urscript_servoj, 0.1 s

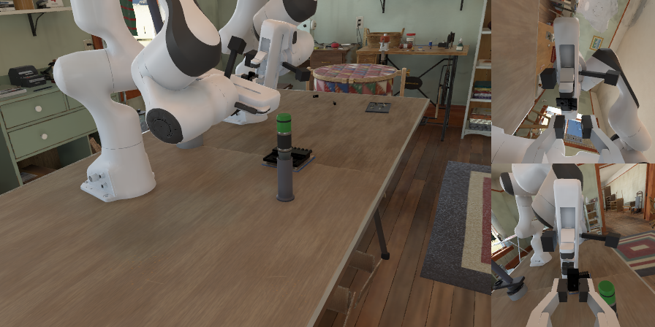R joints -35 1 8 145 71 108 -133, 442 -313 1080, 2 100 8, 97 0 -26, 12. L joints 31 23 25 107 122 43 -40, 437 -271 1094, -1 -100 -8, 25 -8 96, 19. Camera 875 -1063 1251, -47 79 -39, 87 49 -6
servoj([-0.6030, 0.0090, 0.1407, 2.5349, 1.2359, 1.8794, -2.3194]) # right
rq_move(215) # right
servoj([0.5397, 0.4036, 0.4340, 1.8720, 2.1301, 0.7541, -0.7065]) # left
rq_move(195) # left

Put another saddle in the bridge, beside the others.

rq_move(231) # right
servoj([0.5429, 0.4290, 0.4366, 1.8557, 2.1804, 0.7750, -0.7540]) # left
